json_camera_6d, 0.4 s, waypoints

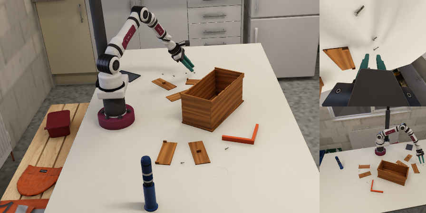R 178 -216 2248, 62 57 53, 15 -75 64, 22. Camera 975, -8 -87 -49
{"arm": {"position": [0.178, -0.216, 2.248], "rotation": [-0.769, 0.318, 0.554, 0.149, -0.754, 0.640], "gripper": 0.022}}

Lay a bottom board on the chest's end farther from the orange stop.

{"arm": {"position": [0.167, -0.214, 2.223], "rotation": [-0.676, -0.101, 0.730, 0.563, -0.709, 0.424], "gripper": 0.022}}
